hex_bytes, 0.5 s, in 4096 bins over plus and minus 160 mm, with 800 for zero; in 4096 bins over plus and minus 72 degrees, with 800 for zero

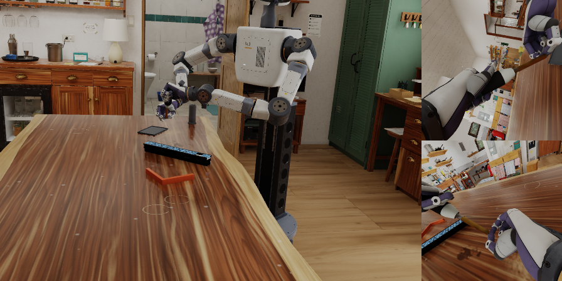R -189 487 2016, 19 53 -83, -98 0 -22, 0, tips 19 40 106, 19 53 107, 7 45 64, -10 43 57, -22 42 52. L -213 380 1893, -82 54 -16, 50 54 -68, 0, tips 66 -96 78, 21 -32 80, 6 -27 64, -11 -25 55, -27 -28 48. Base. Camera 574, 1 28 96, 100 -5 0

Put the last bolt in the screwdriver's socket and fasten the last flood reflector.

800800800800800800FEB7F3804804800800800800800800800800800800800800800800800800800800FFF800800800800800800800800800800800800800800800800800800
